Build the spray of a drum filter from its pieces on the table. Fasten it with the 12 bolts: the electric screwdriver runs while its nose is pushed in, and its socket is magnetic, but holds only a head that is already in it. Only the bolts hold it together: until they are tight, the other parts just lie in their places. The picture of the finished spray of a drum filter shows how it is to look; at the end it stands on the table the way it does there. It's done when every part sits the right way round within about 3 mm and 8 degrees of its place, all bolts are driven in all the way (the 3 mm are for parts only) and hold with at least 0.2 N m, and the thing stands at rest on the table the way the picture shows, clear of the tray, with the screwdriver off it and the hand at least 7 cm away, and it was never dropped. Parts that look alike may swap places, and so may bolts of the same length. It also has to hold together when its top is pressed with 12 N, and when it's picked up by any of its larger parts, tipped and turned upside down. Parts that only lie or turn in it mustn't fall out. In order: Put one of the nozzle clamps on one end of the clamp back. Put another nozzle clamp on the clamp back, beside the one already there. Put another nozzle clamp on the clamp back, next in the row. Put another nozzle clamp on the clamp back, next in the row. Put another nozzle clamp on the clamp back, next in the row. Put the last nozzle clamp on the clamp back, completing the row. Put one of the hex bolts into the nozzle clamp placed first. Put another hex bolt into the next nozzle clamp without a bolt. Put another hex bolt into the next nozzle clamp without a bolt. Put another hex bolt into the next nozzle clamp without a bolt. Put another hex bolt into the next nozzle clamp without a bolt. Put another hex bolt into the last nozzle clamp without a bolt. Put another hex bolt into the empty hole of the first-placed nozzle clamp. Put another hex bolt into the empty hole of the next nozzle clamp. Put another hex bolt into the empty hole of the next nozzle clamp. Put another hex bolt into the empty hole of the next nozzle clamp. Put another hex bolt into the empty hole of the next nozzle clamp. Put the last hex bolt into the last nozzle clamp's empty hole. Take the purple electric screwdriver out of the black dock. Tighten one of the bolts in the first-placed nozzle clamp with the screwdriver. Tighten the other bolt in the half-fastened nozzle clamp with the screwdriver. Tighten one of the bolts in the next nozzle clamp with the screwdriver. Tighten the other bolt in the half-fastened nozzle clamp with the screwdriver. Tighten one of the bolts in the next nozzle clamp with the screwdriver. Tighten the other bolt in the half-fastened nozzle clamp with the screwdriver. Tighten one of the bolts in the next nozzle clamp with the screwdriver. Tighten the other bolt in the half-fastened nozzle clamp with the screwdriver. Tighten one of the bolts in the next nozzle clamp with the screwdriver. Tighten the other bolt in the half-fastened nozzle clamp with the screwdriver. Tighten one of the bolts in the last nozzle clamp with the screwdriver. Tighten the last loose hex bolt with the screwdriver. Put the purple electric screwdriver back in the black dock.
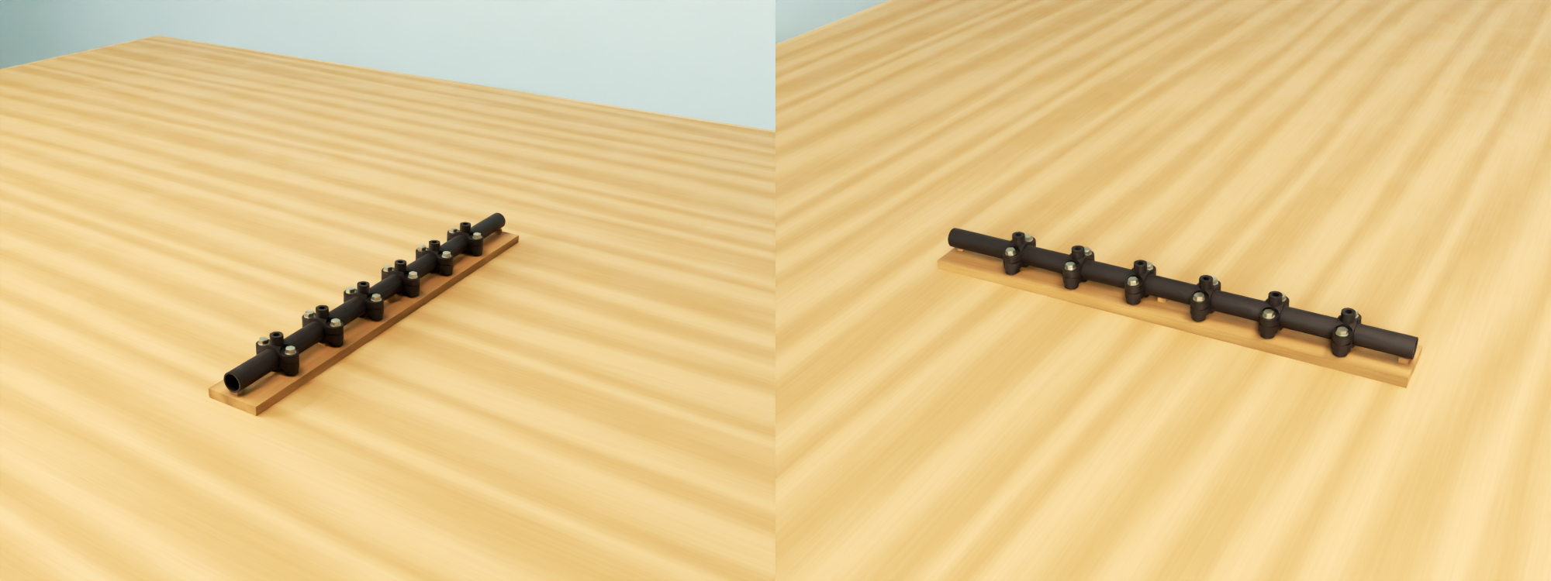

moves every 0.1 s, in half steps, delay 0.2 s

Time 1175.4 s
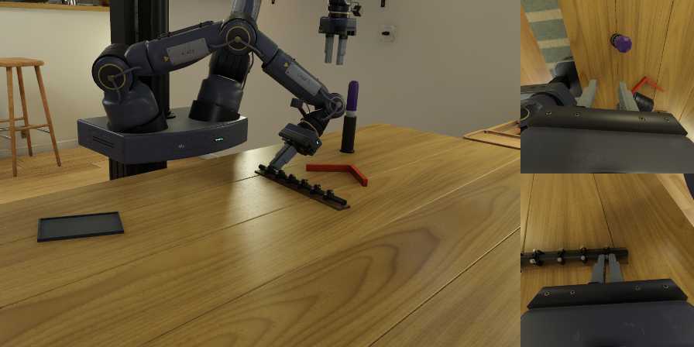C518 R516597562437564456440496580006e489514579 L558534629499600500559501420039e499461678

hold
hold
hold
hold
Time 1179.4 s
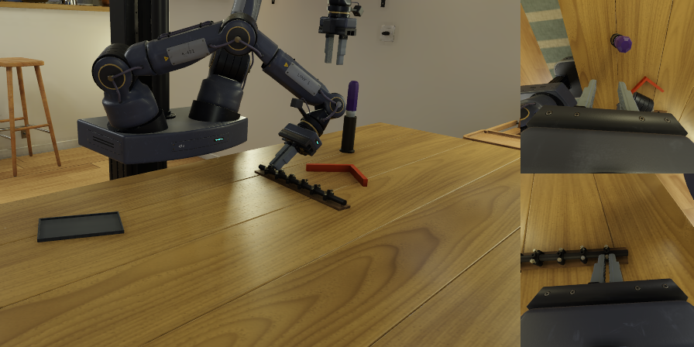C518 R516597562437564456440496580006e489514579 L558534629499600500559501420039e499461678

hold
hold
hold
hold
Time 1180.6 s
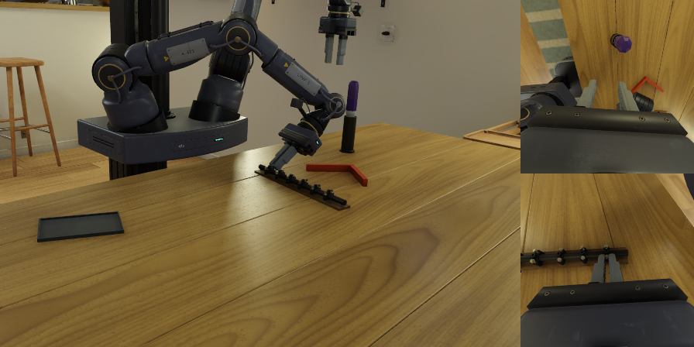C518 R516597562437564456440496580006e489514579 L558534629499600500559501420039e499461678

hold
hold
hold
hold
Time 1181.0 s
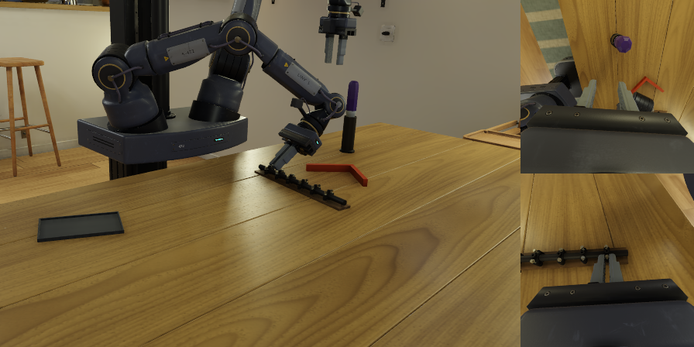C518 R516597562437564456440496580011e489514579 L558534629499600500559501420039e499461678

hold
R498492501
R501484502
R502478503
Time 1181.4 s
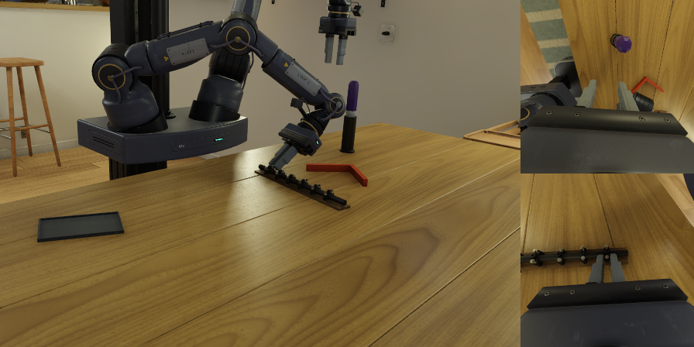C518 R516596562437564456440496580011e489514579 L558534629499600500559501420039e499461678

R502470503
R501460504
R500456503
R498458501
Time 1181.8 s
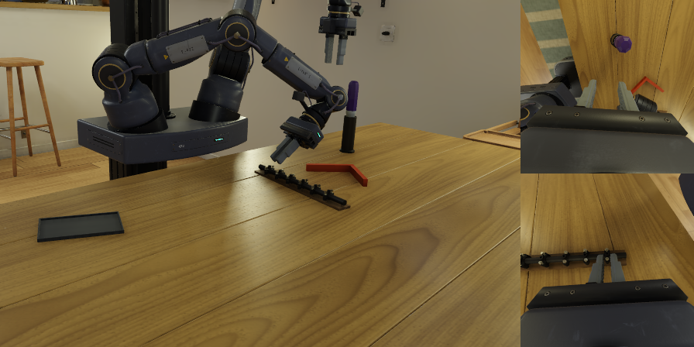C518 R517590562437564456440496580011e488510580 L558534629499600500559501420039e499461678

R497466500
R497482500
hold
hold
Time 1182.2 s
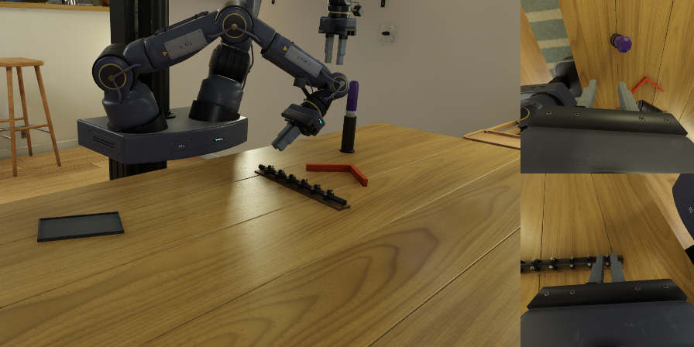C518 R517583562437564456440496580011e487506580 L558534629499600500559501420039e499461678

hold
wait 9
B500493500
B500479500
B500463500
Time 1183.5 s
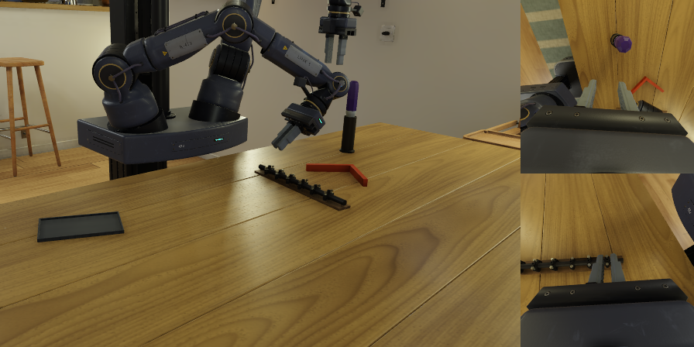C518 R517583562437563455440496580011e486507579 L558534629499600500560500420039e498461677

B500453500
B500450500
B500455499
B499465499
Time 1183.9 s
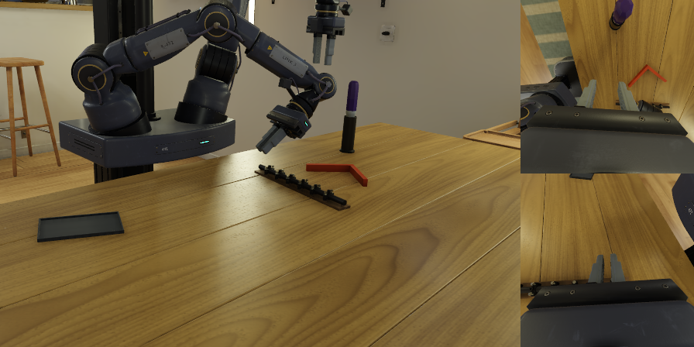C518 R503583548437564456440496580011e473506565 L544534615499600500559501420039e485461664

B500482500
hold
hold
hold
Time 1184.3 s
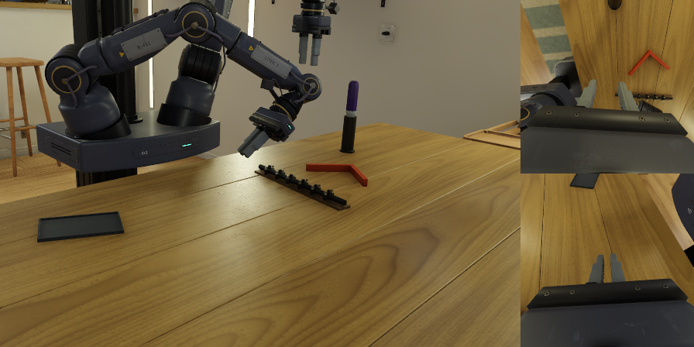C518 R497583541437564456440496580011e466507558 L537534608499600500559501420039e479461657

hold
hold
hold
hold
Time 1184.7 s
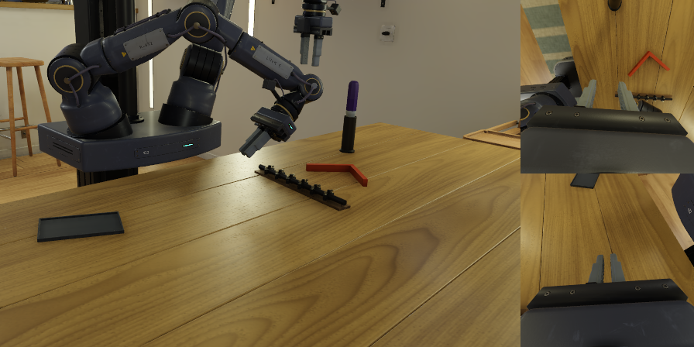C518 R497583541437564456440496580011e466507559 L538534608499600500559501420039e479461657

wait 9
R496498498 L498498501500500500518
R489494493 L504500505
R479488486502500499500 L513502510
R462476474503500495500 L530504519
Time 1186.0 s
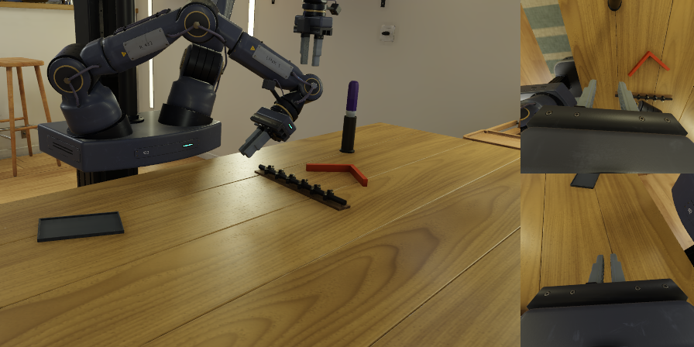C518 R496583541437564456440496580011e466506558 L538534608499600500559501420039e479461656

R449466464507500489500 L546506530
R439456454510500484500 L560508542
R431452450512502480500 L568510548499498498500
R432454452514502479500 L571512549
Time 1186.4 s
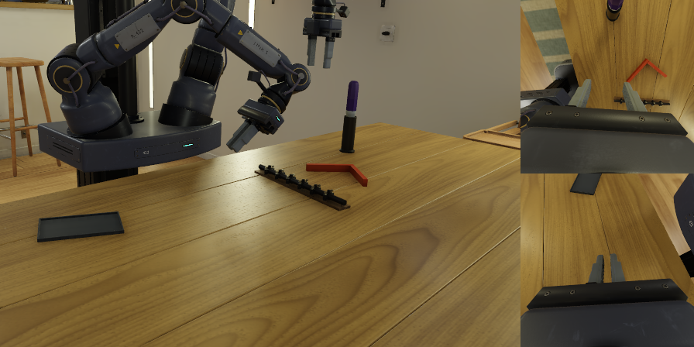C518 R486576533442570459439496579011e456490550 L549536615498600500559501420057e482460650

R434454455516500478500 L572512550500498497500
R433456451516500478500 L575514553
R433458451515502480500 L568512548
R431456450514502479500 L558510541
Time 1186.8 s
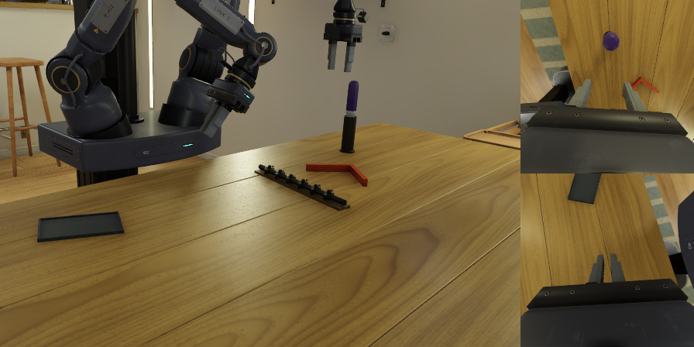C518 R472566522455583468439498579011e433473539 L565539626499600499561500420057e491462639

R429454451514500479500 L542508531
R427454448516500478500 L526504520
R429456449514502479500 L513500510
R432456446514502479500 L504496505
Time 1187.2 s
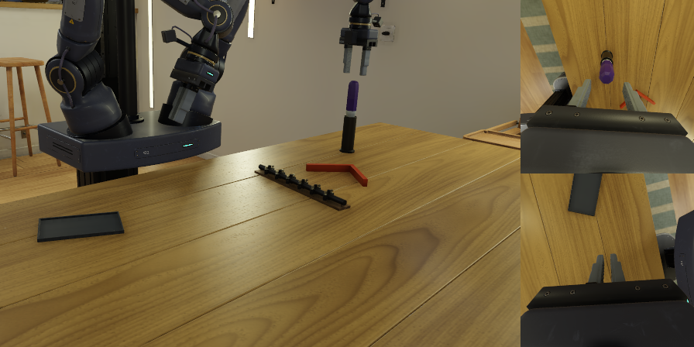C518 R456556511470593478439499580011e406463534 L576541633499600499561500420057e500467635

R432456446517500479500
R432458449515500480500 L497498500
R431456450514500479500
R428456450514500479500 L498498501500498500500
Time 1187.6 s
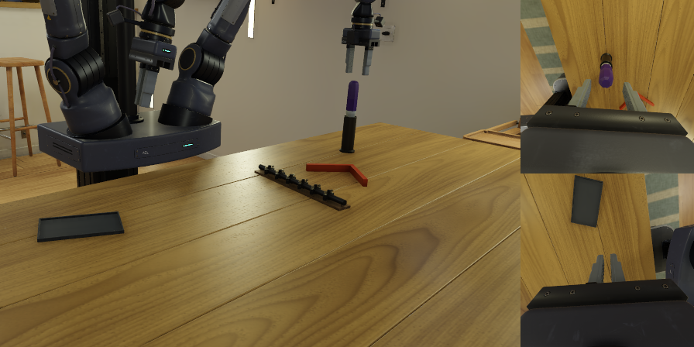C518 R442547499485598490440499580011e384461536 L577541634500600499561499420057e501467635

R430458453512502480500 L498498501
R440460458509502485500
R453468469505500493500
R468478479
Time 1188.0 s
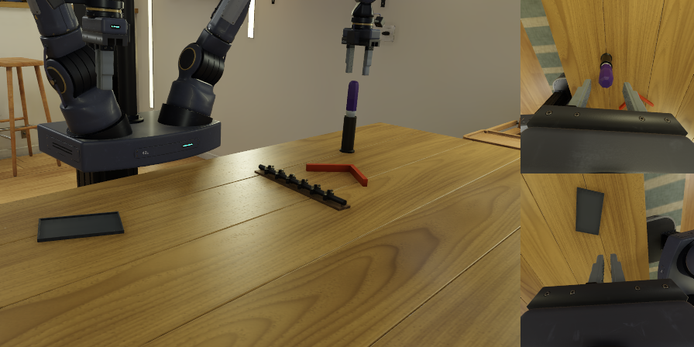C518 R427538489500600499440501580011e372461541 L577541634500600499561499421057e501467635

R481486489500500500500
R492494496
hold
hold
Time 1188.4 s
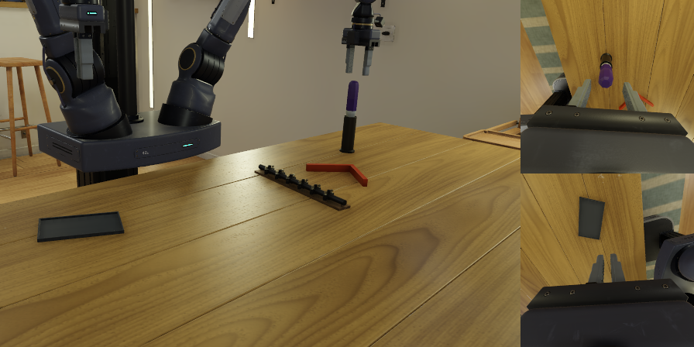C518 R423534485501600500440501580011e370461542 L577541634500600499561499421057e501467635

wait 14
L498498501500500500492
L497504500500502500500
L494514499
L490532500500506500500
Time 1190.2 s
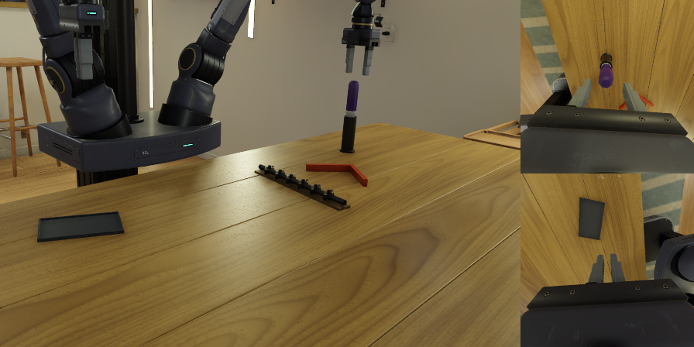C518 R423535485500600500440501580011e370461542 L577542633500600499561500421057e501467635

L487548500500510500500e499500493
L489550499500510500500
L496542498499508498500
L500536500
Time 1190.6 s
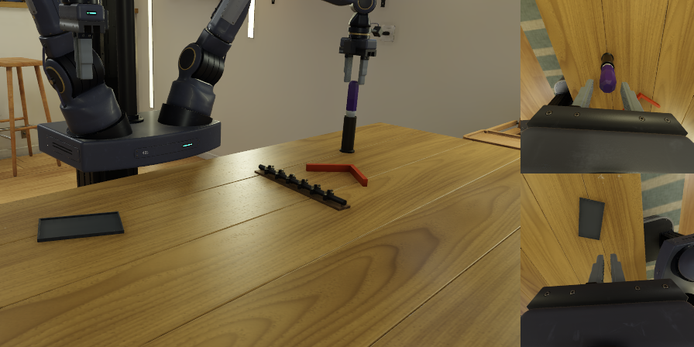C518 R423535485501600500440501580011e370461542 L575551633499600499556500417049e501468633

R497498502 L498534501
L498530501
L500528503
L500524503
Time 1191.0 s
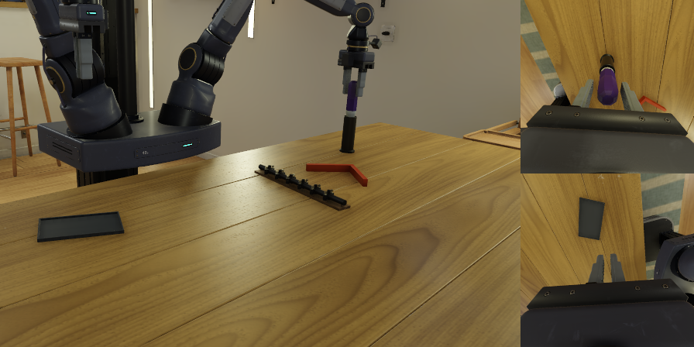C518 R423534486501600500440501580011e370461542 L575559633500600499555499416049e504469633

L498520501
L497510500
hold
L498500501
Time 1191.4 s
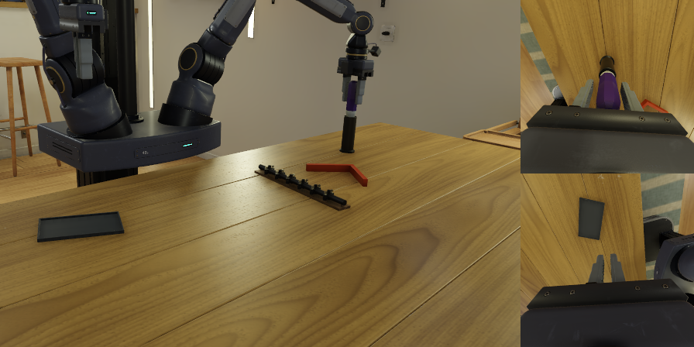C518 R423534486500600500440501580011e370461542 L575563633500600499555499416049e505470632

L498500501500500500460
L498498501500500500460
L498498501500500500460
hold
hold
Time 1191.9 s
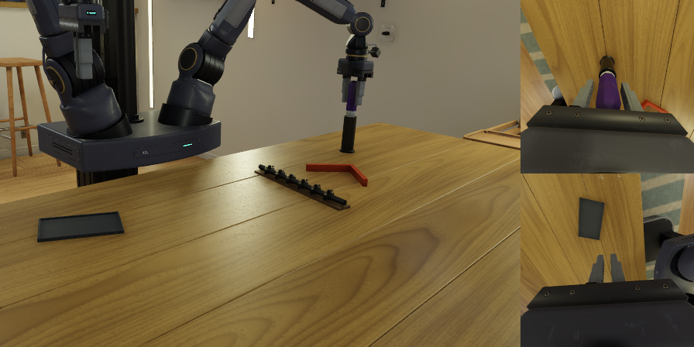C518 R423534486500600500440501580011e370461542 L575564633500600499555499416049e505470632

L500498500500500500465
hold
hold
hold
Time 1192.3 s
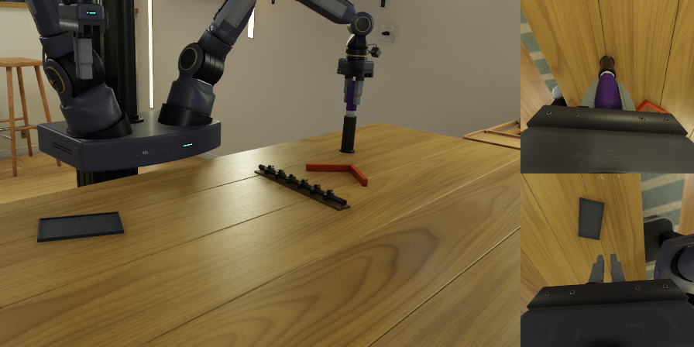C518 R423534486500600500440501580011e370461542 L575564633499600499555499416031e506470632

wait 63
R500500500500500500509 L498496501
R507502502 L498486501
R515506506500502500500 L498472501
R533516510498510501500 L498456501
R548524513497518505500 L497444500
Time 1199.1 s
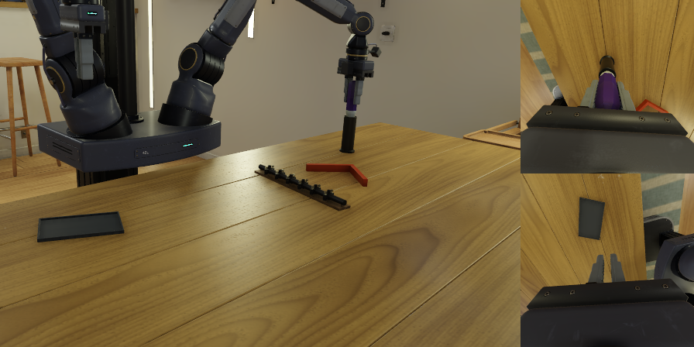C518 R424535486500600500440500580020e371461541 L575562633500600499555499416031e505470633

R555524512495526507500 L497438500e481488502
R550520512495532509500 L497440500
R544520511495534509500 L497440500
R540520509495534509500 L497442500
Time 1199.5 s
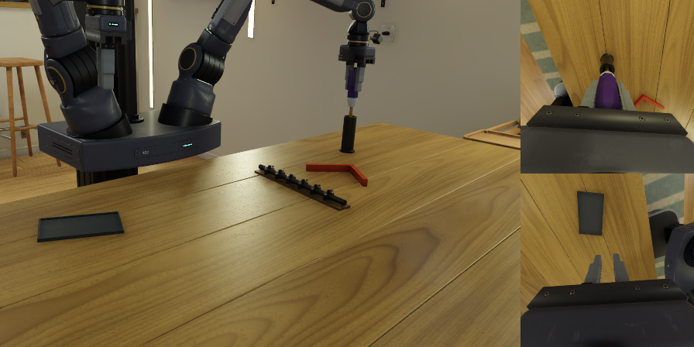C518 R435540488496600497454500589020e379461536 L575550633500600499555499416031e501467634

R536518510497536510500 L497440500
R537518512497536510500 L499436498
R539518510499536511500 L496430488
R537518509499534511500 L489432473
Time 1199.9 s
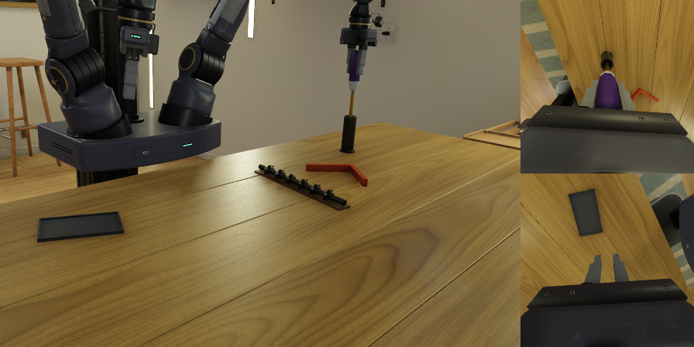C518 R444544490487599497480500598020e390462532 L575537633500600499555499416031e498466636

R537518509500534510500 L484468447500498500500
R535518508500534510500 L479516425
R537520509501536512500 L475532410
R540520509501536512500 L474524406500498500500e492500463
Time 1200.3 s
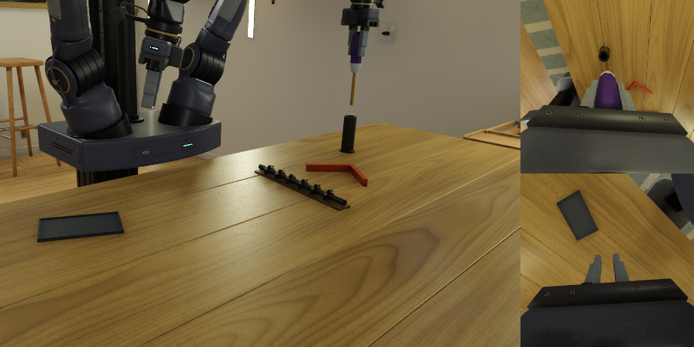C518 R453548492478598501506500600020e403465528 L573529625500600499555499417031e496465634

R539518510503536510500 L473514404
R537518509505534509500 L472508405500498500500
R537518509505534509500 L470506404
R539518510505534509500 L474506401
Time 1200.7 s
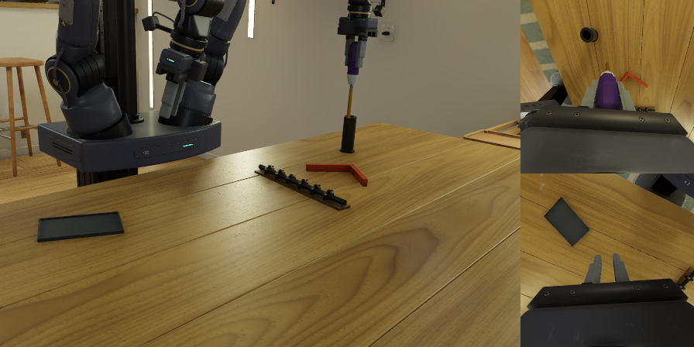C518 R462553494471595510533500594020e417471525 L568534604499600499556500417031e494465627

R539518510505534509500 L474506401499498498500
R540520509505536509500 L471506401
R537520509506536508500 L472504405500498500500e500516442
R535520508508534507500 L476502407
